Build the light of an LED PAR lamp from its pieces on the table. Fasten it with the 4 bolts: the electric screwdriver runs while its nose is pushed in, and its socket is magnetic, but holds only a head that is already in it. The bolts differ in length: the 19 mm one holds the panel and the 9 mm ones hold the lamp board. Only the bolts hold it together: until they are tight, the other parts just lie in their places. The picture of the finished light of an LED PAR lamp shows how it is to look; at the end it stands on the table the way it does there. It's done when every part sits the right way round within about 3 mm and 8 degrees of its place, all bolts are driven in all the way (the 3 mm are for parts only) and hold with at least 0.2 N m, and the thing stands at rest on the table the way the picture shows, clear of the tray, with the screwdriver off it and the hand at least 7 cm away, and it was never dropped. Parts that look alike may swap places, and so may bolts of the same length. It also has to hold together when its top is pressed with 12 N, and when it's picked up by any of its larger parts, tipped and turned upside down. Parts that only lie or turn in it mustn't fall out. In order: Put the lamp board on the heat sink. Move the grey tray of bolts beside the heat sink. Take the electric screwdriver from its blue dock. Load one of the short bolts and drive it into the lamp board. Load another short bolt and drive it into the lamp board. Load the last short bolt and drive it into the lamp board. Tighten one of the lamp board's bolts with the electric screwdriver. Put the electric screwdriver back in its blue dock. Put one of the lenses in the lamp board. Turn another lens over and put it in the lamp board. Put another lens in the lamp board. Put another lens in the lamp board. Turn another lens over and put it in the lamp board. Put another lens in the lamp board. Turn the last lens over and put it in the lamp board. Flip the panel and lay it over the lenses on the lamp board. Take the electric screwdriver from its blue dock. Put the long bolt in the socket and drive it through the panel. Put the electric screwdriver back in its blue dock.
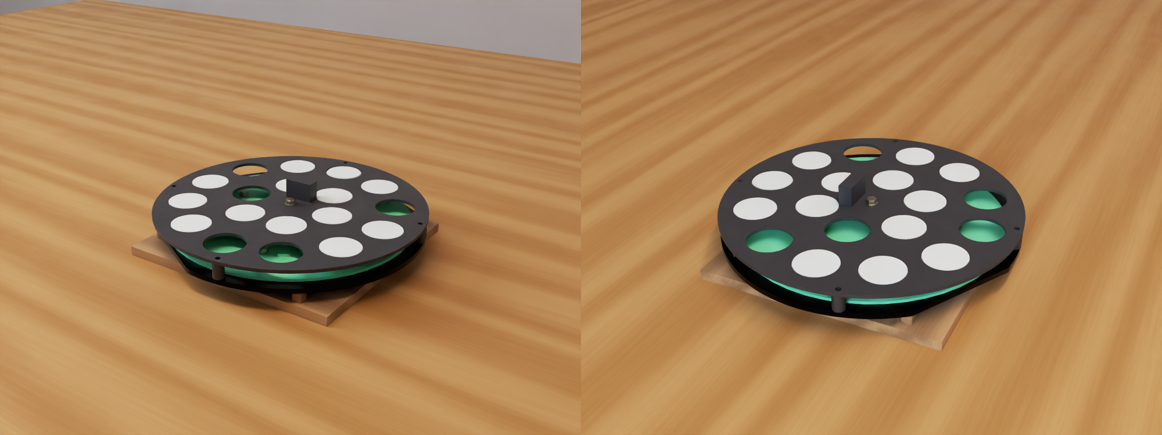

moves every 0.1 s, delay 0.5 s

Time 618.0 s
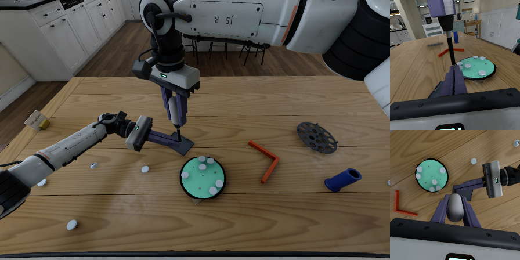C550 R484589326496600500418497557033e556518298 L486614330597520485484504401002e397582270 E500550

R500500500500531500500 L500499500500500499500
R500500499500534500500
R499500499500534500500
R499499500500534500500 L501500499
R499498500500534501500 L501500499
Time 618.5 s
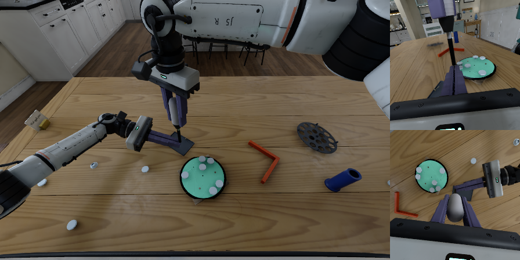C550 R484589326496600501424497565033e556518298 L486614330597521485484504401002e397582270 E500550

R500498500500534501500
R500498500501534501500 L500500500
R500499500501535501500e500492498
R500499500500535500500
R500498500500534500500 L501500500
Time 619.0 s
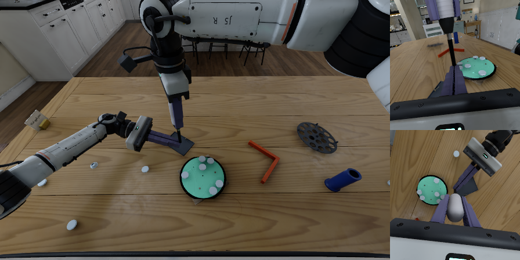C550 R484590327498600502478497598033e555517298 L486614330597520485484504401001e397582270 E500550

R499499500500525500500
hold
R500499500500502501500
hold
R500498500
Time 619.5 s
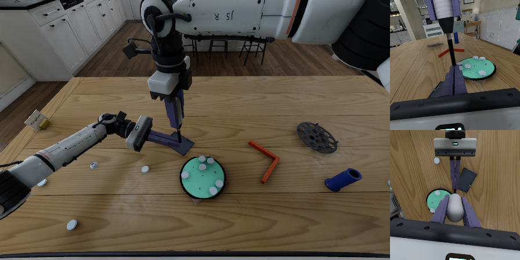C550 R485589329500600503542497591033e555513297 L486614330597520485484504401002e397582270 E500550

hold
hold
hold
hold
hold
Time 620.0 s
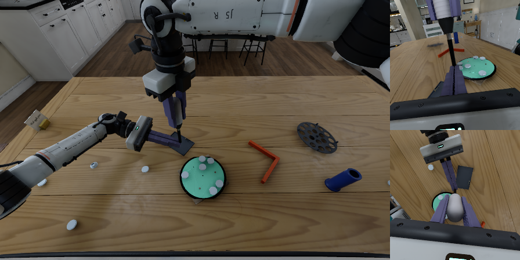C550 R485589329500600504556497583033e555513297 L486614330597520485484504401001e397582270 E500550

hold
hold
hold
hold
hold
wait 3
